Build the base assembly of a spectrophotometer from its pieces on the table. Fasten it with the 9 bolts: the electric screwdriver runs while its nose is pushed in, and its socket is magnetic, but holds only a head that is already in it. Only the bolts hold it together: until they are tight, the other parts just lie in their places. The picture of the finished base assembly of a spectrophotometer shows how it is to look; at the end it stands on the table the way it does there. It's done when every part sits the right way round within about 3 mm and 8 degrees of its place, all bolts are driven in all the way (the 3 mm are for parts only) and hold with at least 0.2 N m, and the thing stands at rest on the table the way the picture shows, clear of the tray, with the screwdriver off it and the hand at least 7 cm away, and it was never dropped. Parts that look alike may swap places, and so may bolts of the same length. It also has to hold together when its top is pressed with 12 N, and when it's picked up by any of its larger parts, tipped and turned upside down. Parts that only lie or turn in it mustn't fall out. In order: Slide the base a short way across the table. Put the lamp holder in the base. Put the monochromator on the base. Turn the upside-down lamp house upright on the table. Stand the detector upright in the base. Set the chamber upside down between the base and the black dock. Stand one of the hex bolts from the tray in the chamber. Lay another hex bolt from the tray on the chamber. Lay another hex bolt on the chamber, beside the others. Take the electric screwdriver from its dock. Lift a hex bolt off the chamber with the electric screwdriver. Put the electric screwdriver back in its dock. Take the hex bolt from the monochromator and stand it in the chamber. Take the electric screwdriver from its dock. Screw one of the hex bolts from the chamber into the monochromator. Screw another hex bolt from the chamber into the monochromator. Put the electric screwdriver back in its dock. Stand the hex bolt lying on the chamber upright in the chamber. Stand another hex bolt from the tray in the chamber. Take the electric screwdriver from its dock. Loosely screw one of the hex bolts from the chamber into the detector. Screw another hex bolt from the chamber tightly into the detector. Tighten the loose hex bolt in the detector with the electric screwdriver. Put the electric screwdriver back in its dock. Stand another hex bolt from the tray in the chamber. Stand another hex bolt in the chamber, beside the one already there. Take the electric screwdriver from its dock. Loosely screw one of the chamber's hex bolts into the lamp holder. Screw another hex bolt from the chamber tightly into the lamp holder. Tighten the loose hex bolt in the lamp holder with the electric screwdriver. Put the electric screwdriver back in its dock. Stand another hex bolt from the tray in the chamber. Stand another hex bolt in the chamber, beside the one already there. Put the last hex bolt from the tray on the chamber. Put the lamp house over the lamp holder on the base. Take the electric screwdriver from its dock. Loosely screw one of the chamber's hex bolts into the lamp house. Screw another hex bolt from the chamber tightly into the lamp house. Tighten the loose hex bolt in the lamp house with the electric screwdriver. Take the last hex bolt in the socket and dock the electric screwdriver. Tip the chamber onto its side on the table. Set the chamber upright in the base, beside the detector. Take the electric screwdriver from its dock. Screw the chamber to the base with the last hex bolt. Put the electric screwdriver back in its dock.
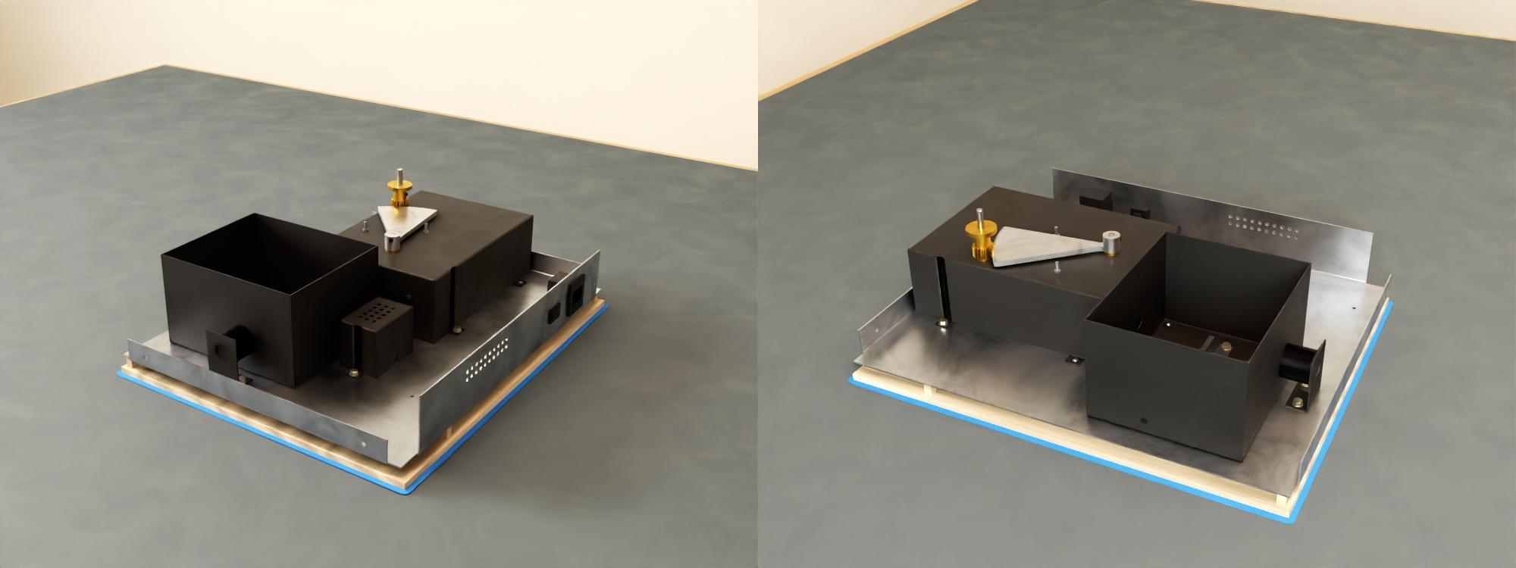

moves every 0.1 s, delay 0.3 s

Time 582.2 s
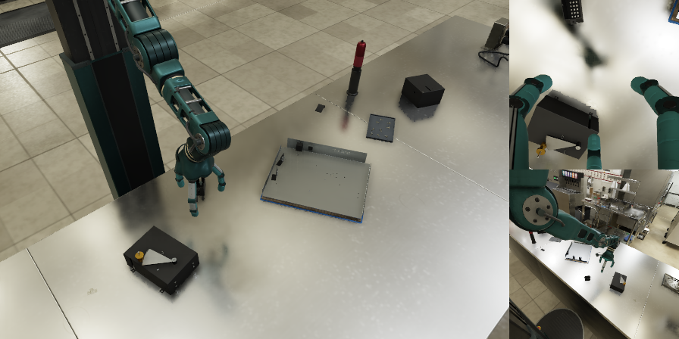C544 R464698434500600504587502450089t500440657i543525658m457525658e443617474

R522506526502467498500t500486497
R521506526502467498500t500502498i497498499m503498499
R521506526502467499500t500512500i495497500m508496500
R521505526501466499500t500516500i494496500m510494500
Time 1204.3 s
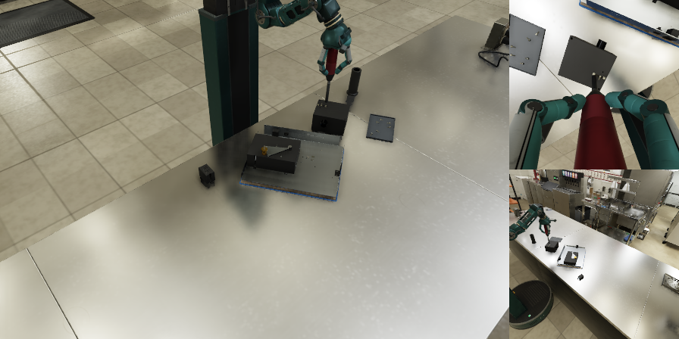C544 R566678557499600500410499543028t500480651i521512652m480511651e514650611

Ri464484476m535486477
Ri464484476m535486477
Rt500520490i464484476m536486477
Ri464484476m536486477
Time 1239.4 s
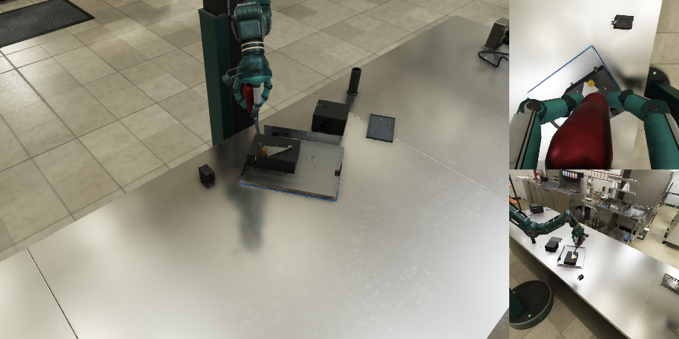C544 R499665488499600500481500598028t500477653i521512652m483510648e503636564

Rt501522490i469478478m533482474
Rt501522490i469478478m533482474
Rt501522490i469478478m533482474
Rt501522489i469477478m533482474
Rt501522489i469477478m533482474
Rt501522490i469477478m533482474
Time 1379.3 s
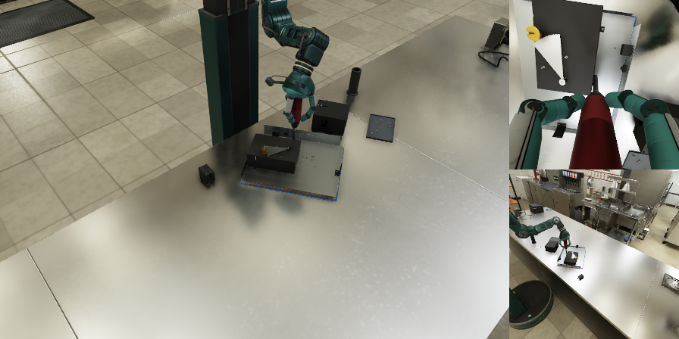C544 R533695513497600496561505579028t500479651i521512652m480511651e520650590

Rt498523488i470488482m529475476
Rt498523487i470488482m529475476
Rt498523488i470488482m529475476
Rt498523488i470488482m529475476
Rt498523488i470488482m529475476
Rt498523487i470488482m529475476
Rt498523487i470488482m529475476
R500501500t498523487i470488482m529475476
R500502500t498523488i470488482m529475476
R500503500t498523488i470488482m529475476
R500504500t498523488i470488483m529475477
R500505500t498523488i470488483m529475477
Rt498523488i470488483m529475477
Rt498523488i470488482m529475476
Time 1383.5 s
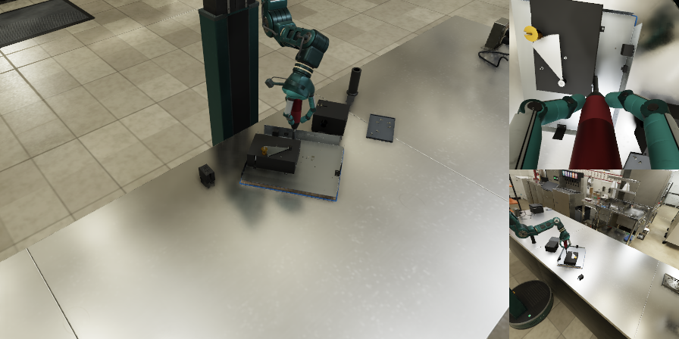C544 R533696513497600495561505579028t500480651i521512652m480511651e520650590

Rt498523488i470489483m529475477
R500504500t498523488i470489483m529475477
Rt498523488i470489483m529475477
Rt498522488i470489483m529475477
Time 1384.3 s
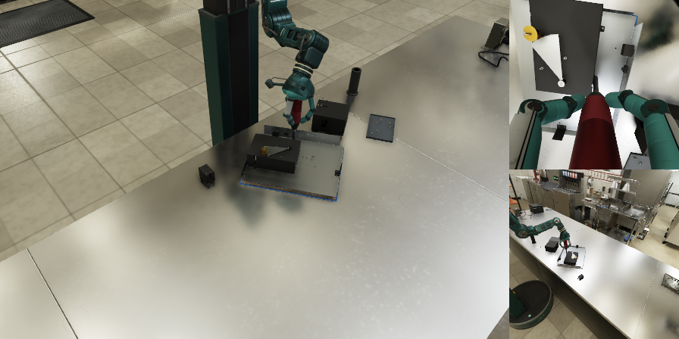C544 R533696513497600496561505579028t500479651i521512652m480511651e520650590

Rt498522488i470489483m529475477
Rt498522488i470489482m529475476
Rt498523488i470489483m530474476
Rt498523488i470489483m528475478
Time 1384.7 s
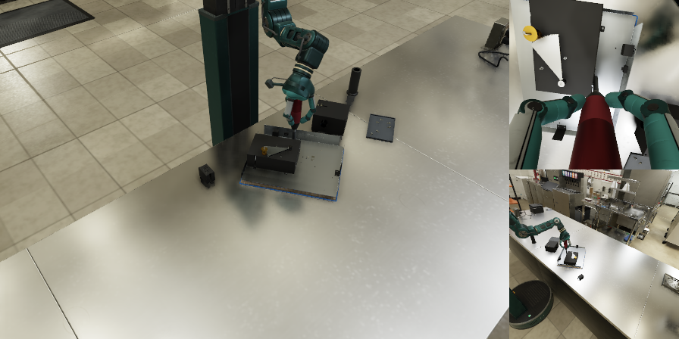C544 R533696513497600496560506579028t500479651i521512652m480511651e520650590

Rt498523488i470489483m528475478
R500501501t498523488i470489482m528475477
R500499500t498523488i470489483m529475477
R500499500t498523488i470489482m529475477
Rt498523488i470489482m528475477
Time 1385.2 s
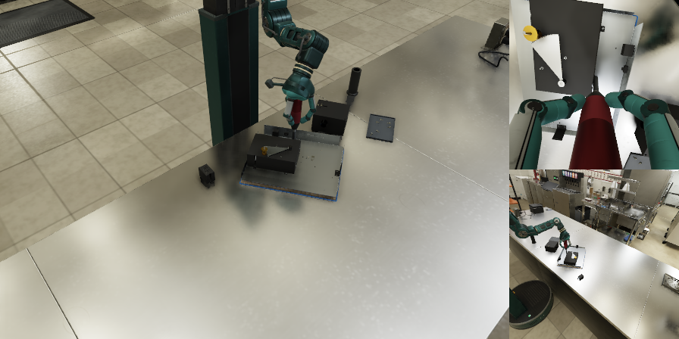C544 R533696513497600495561506579028t500479651i521512652m480511651e520650590

Rt498523488i470489482m528475477
Rt498523488i470489482m528475477
Rt498523488i470489483m529475477
Rt498523488i470489483m529475477
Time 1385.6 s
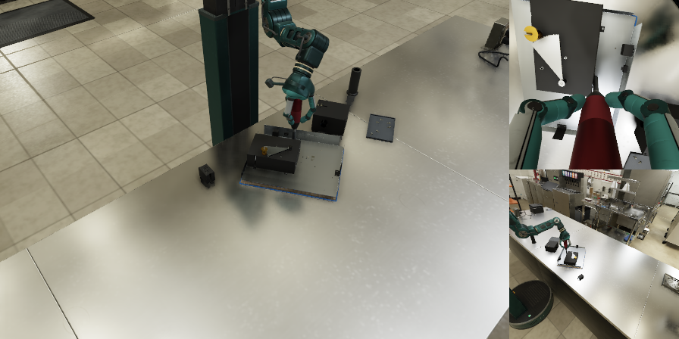C544 R533696513497600496561505579028t500479651i521512652m480511651e520650590

Rt498523488i470489482m528475477
Rt498523488i470489482m528475477
Rt498523488i470489482m528475477
Rt498523488i470489483m529475477
Rt498523488i470489483m529475477
Rt498523488i470489482m528475477
Rt498523488i470489482m528475477
Rt498523488i470489482m528475477
Rt498523488i470489482m529475477
Rt498523488i470489483m529475477
Rt498523488i470489482m528475477
Rt498523488i470489482m528475477
Rt498523488i470489482m528475477
Rt498523488i470489483m528475477
Rt498523488i470489483m528475477
Rt498523488i470489482m529475477
Rt498523488i470489482m529475477
Rt498523488i470489482m528475477
Rt498523488i470489483m528475478
Rt498523488i470489482m528475477
Rt498523488i470489483m529475477
Rt498523488i470489483m529475477
Rt498523488i470489482m528475477
Rt498523488i470489482m528475477
Rt498523488i470489482m528475477
Rt498523488i470489483m528475477
Rt498523488i470489483m528475477
Rt498523488i470489483m528475477
Rt498523488i470489482m528475477
Rt498523488i470489482m528475477
Rt498523488i470489482m528475477
Rt498523488i470489483m528475477
Rt498523488i470489483m528475477
R500498500t498523488i470489483m528475477
R500494500t498523488i470489482m528475477
R500487500t498523488i470489483m529475477
R500477501t498523488i470489483m529475477
R500469502t498523488i470489483m529475477
R501461502t498523488i470489483m529475477
R504461507500498500500t498523488i470489483m529475477
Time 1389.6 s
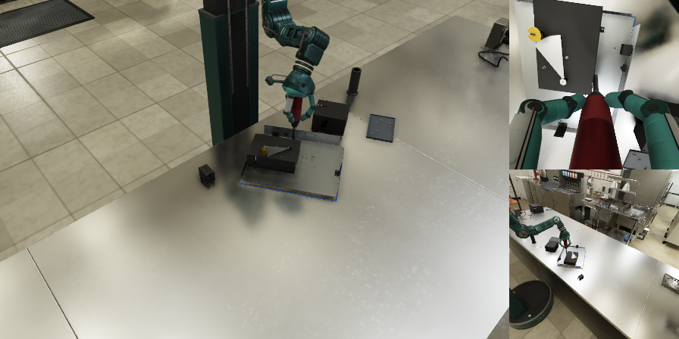C544 R533691513497600496561505579028t500479651i521512652m480511651e520649589

R510470519500493501500t498523488i470489483m529475477
R516481530501488501500t498523488i470489483m529475477
R521491539501485501500t498523488i470489483m529475477
R524497543501484500500t498523488i470489483m529475477
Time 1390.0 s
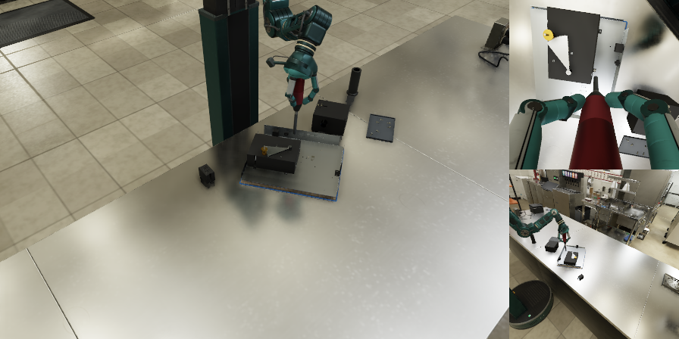C544 R535676517497600495557506582028t500479651i521512652m480511651e522649588

R524499544502484500500t498523488i470489483m529475477
R523499543502483500500t498523488i470490483m529475477
R524500542502483500500t498523488i470490483m529475477
R523501541501484500500t498523488i470490483m529475477
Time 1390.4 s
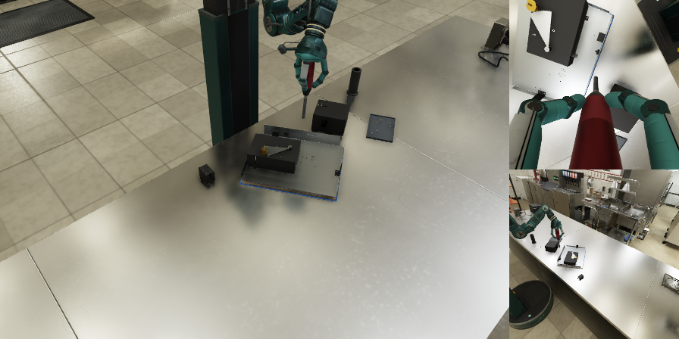C544 R545674534497600495537505593028t500479651i521512652m480511651e521652599

R521501539501484499500t498523488i470490483m529475477
R518502534502486499500t498523488i470490483m529475477
R514502526502490499500t498523488i470490483m529475477
R509501517501494500500t498523488i470490483m529475477
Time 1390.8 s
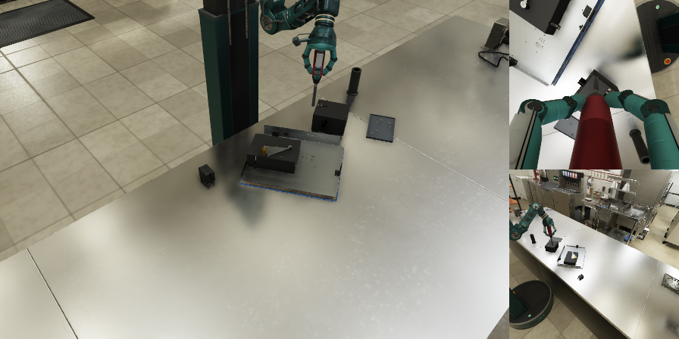C544 R555674551498600496513505599028t500479651i521512652m480511651e518654609

R504500507t498523488i470490483m529475477
Rt498523488i470490483m529475477
R500499500t498523488i470490483m529475477
Rt498523488i470490483m529475477
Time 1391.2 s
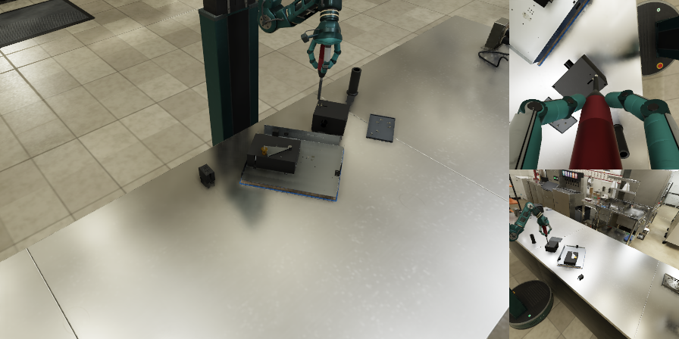C544 R560675559498600497503503600028t500479651i521512652m480511651e517655612

R500499500500499499500t498523488i470490483m529475477
R500499500t498523488i470490483m529475477
R500499500500500500500t498523488i470490483m529475477
Rt498523488i470490483m529475477
Rt498523488i470490483m529475477
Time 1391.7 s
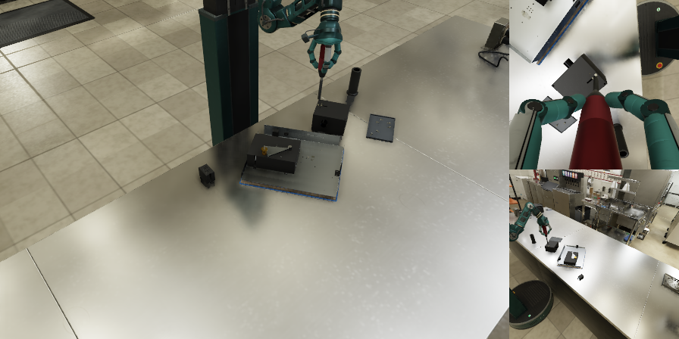C544 R560675559499600497502503600028t500479651i521512652m480511651e517655612

Rt498523488i470490483m529475477
Rt498523488i470490483m529475477
Rt498523488i470490483m529475477
Rt498523488i470490483m529475477
Rt498523488i470490483m529475477
Rt498523488i470490483m529475477
Rt498523488i470490483m529475477
Rt498523488i470490483m529475477
Rt498523488i470490483m529475477
Rt498523488i470490483m529475477
Rt498523488i470490483m529475477
Rt498523488i470490483m529475477
Rt498523488i470490483m529475477
Rt498523488i470490483m529475477
Rt498523488i470490483m529475477
R499500500t498523488i469490483m529475477
R499505500t498523488i469490483m529475477
R499511500t498523488i469490483m529475477
R500512500t498523488i469490483m529475477
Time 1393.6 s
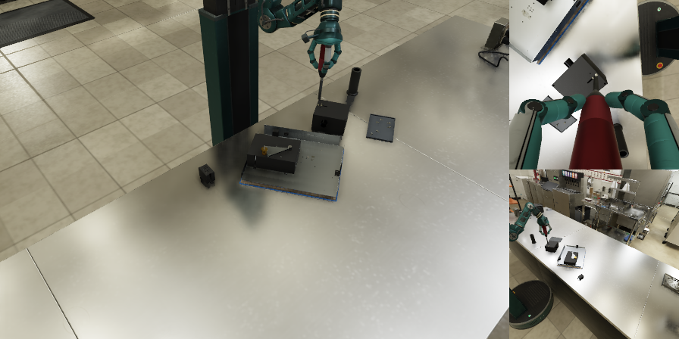C544 R560675559499600497502503600028t500479651i521512652m480511651e517655612

R499510501t498523488i469490483m529475477
Rt498523488i469490483m529475477
R500501500t498523488i469490483m529475477
Rt498522488i469490483m529475477
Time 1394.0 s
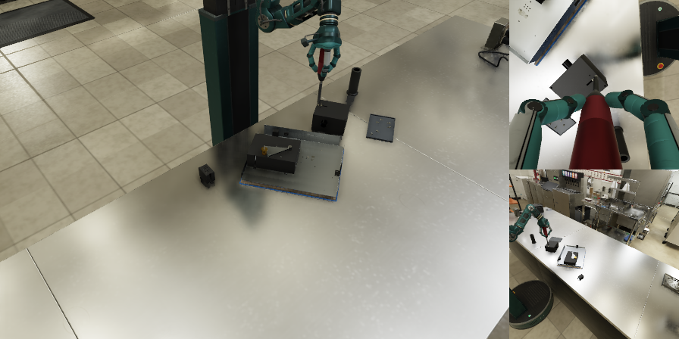C544 R559680559499600497502503600028t500479651i521512652m480511651e514655613

Rt498522488i469490483m529475477
Rt498523488i469490483m529475477
Rt498523488i469490483m529475477
Rt498523488i469490483m529475477
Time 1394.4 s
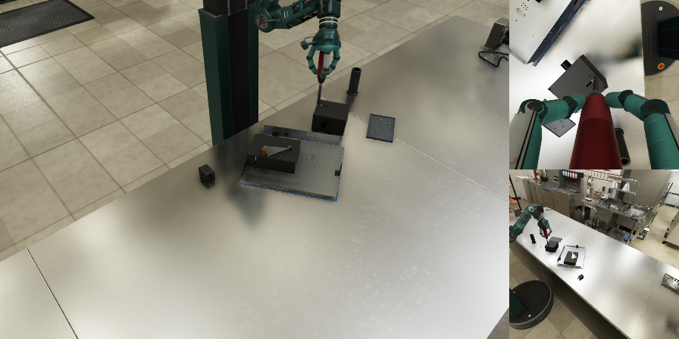C544 R559681559499600497502503600028t500479651i521512652m480511651e514655614

Rt498522488i469490483m529475477
R500500500t498522488i469490483m529475477
R500501500t498523488i469490483m529475477
R500502500t498523488i469490483m529475477
Rt498523488i469490483m529475477
Rt498522488i469490482m528475477
R500501500t498522488i469490482m528475477
Rt498522488i469490483m529475477
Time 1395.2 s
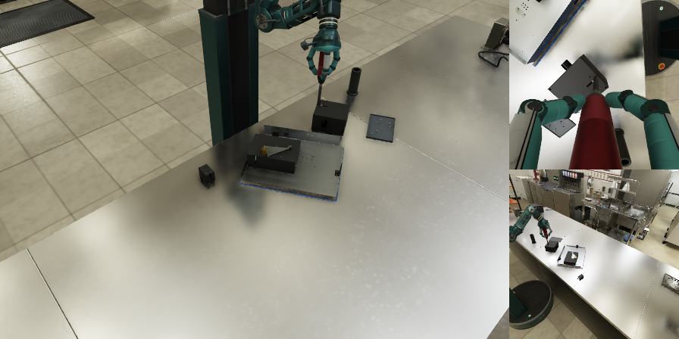C544 R559681559499600497502503600028t500479651i521512652m480511651e514655614

Rt498522488i469490483m529475477
Rt498522488i469490482m529475477
Rt498522488i469490482m528475477
Rt498522488i469490482m528475477
Rt498522488i469490482m528475477
Rt498522488i469490483m529475477
Rt498522488i469490483m529475477
Rt498522488i469490482m528475477
R498501501t498522488i469490482m528475477
